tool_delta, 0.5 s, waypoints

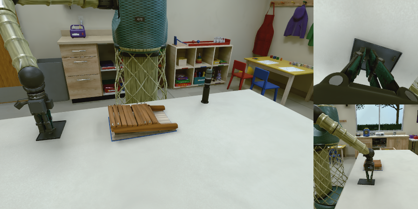R -485 478 713, 0 100 0, -22 0 98, 13. Base. Camera 517, 1 45 89, 100 -2 0

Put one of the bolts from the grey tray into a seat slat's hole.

R499504466499511500503 B500500500
